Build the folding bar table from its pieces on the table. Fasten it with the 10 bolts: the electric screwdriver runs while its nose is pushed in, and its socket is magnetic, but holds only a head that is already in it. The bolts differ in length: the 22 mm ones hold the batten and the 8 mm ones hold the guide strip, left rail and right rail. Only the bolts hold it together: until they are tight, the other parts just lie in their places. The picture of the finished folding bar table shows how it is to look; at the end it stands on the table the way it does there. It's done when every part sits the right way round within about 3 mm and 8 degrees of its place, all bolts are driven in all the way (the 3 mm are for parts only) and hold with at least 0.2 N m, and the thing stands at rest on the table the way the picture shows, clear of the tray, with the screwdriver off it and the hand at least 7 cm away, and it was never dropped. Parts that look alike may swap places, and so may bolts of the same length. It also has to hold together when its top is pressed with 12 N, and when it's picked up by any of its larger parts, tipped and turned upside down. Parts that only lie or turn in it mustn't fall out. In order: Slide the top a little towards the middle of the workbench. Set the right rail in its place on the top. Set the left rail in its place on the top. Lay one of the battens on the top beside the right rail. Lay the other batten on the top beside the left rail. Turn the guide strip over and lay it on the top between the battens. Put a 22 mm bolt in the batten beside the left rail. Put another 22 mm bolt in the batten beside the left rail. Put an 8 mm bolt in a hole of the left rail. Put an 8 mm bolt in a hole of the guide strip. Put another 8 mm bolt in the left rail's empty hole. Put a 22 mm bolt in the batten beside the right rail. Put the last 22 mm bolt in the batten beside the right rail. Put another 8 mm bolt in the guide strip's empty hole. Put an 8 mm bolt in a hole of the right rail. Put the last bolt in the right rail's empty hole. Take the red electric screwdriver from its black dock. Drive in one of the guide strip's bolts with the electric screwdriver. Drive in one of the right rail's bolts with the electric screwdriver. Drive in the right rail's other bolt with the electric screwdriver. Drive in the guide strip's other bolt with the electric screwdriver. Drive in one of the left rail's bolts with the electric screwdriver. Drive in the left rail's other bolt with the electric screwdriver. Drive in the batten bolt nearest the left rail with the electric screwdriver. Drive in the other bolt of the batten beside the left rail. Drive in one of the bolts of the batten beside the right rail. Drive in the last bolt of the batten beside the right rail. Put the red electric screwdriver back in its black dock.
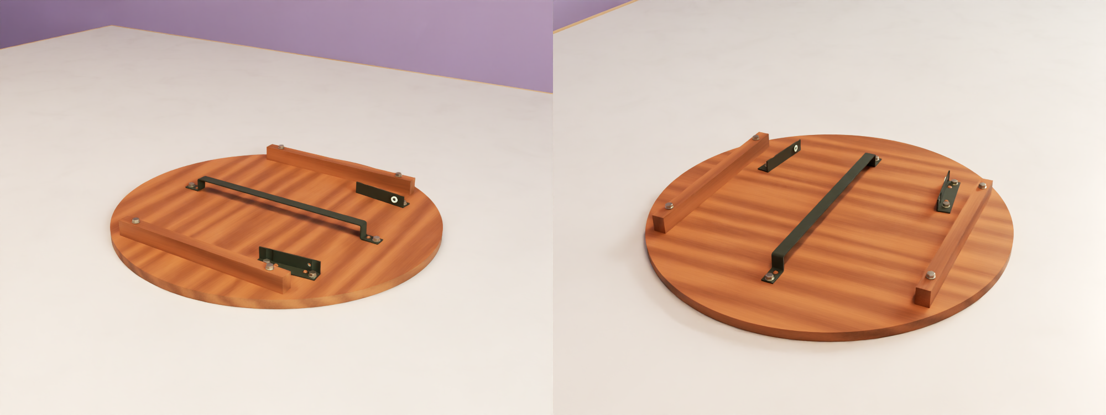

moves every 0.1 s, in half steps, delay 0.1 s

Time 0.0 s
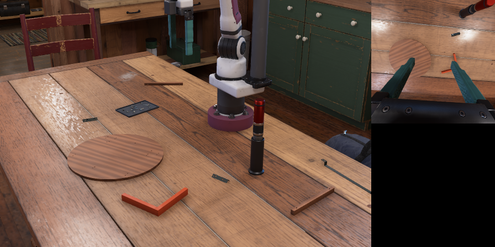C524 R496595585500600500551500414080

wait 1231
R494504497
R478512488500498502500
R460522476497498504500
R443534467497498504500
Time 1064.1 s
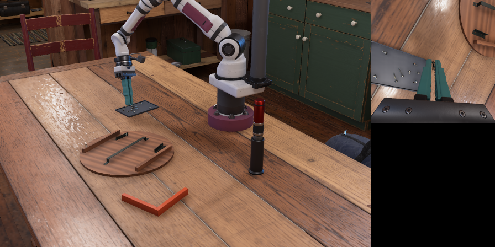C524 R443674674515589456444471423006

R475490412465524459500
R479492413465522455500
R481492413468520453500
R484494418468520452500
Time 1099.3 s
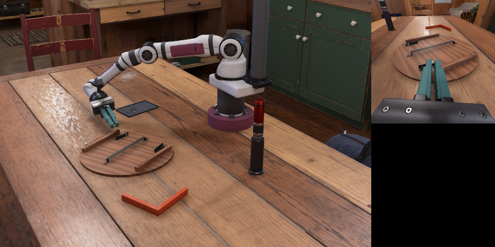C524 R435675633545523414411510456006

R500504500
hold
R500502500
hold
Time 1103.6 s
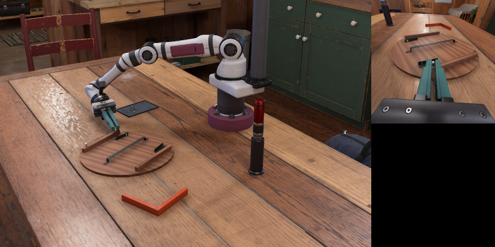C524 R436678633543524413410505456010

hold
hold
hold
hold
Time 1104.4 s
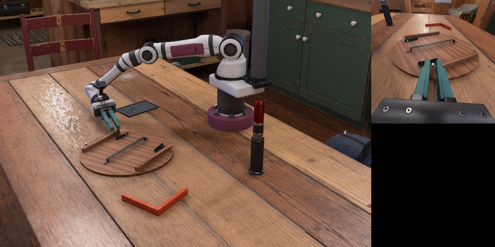C524 R436678633543524413410505456012

hold
hold
hold
hold
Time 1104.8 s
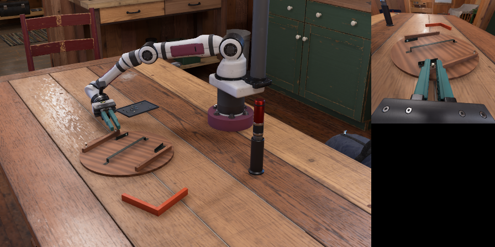C524 R436678633543524413410505456012

hold
hold
hold
hold
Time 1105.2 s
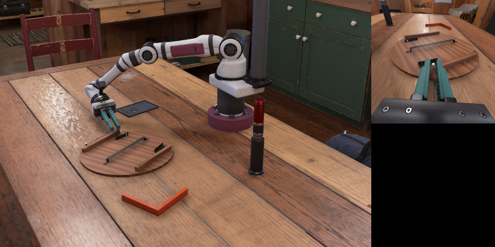C524 R436678633543524413410505456012

hold
hold
hold
hold
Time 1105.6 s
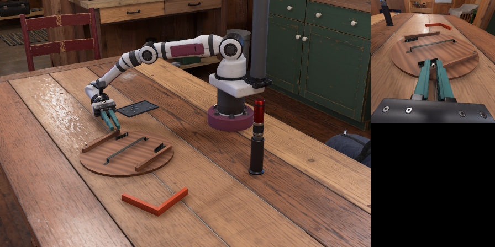C524 R436678633543524413410505456012

hold
hold
hold
hold
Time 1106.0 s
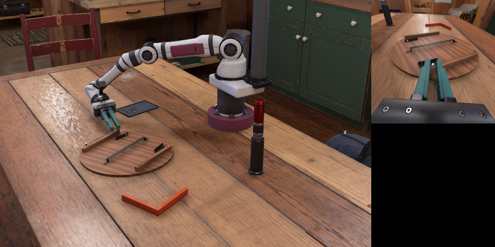C524 R436678633543524413410505456012

hold
hold
hold
hold
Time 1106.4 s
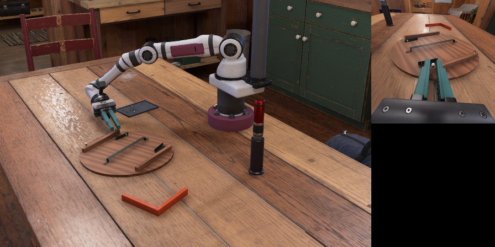C524 R436678633543524413410505456012

hold
hold
hold
hold
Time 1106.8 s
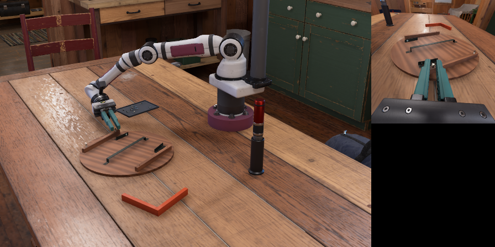C524 R436678633543524413410505456012

hold
hold
hold
hold
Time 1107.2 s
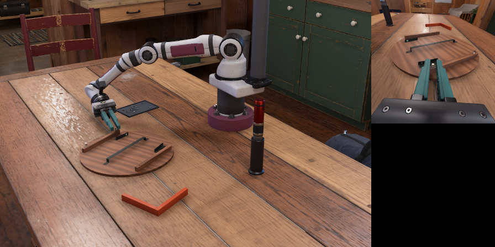C524 R436678633543524413410505456012

hold
hold
hold
hold
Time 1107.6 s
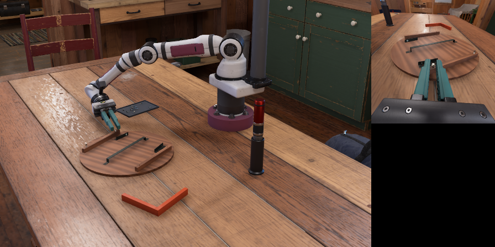C524 R436678633543524413410505456012

hold
hold
hold
hold
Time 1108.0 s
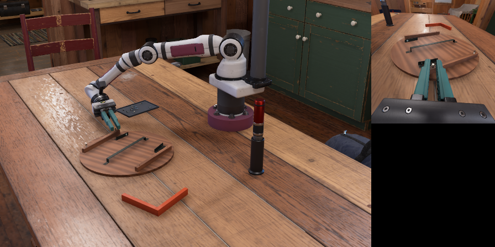C524 R436678633543524413410505456012

hold
hold
hold
hold
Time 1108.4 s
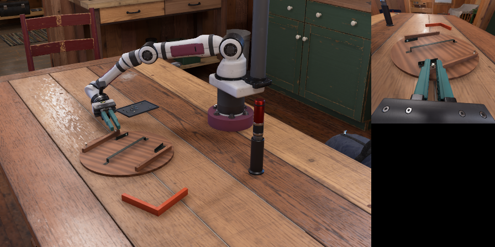C524 R436678633543524413410505456012

hold
hold
hold
hold
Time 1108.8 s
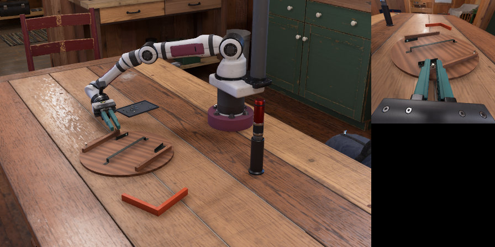C524 R436678633543524413410505456012

hold
hold
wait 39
R500494502
R499478506498504502500
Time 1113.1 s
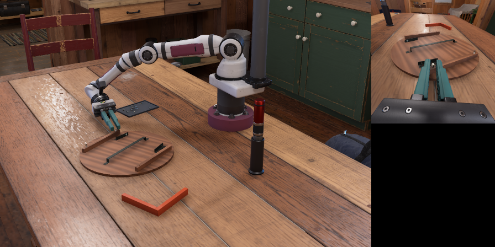C524 R436678633543524413410505456012

R495464515495512503507
R491466537491528506500
R488474557486540510500
R486482567488548510500
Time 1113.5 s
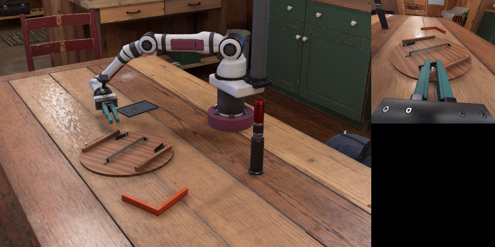C524 R435672637532522408406500467014

R487488569492550509500
R489492569497550506500
R493496572499552504500
R499500571502552500500
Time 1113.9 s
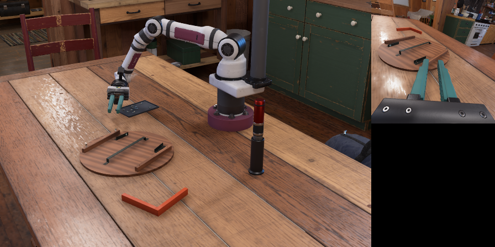C524 R432669652494516402400493505019

R507504572505550497500
R515508574507550493500
R523512573510552490500
R534514571511550486500
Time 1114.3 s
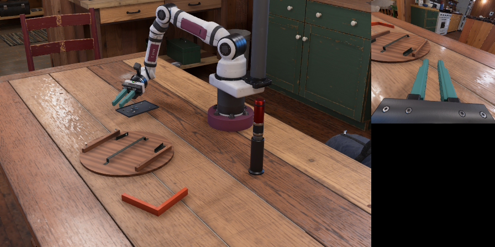C524 R433669669455520413411493544019

R543520565509546483500
R547530553509540481500
R542538540507532483500
R524540523504518489500
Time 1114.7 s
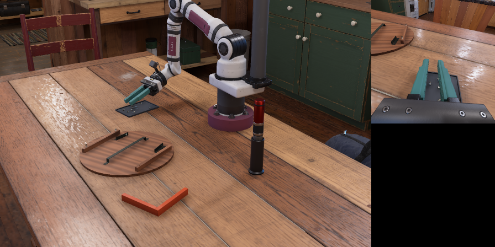C524 R442674683430532436432498573019

R509534508501506494500
R500518500
hold
hold
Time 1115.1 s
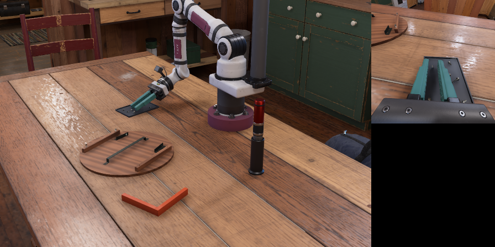C524 R446681686427537443439501579019

R500500500
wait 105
R500502500500500500492
R498506498
R497512495500498500500
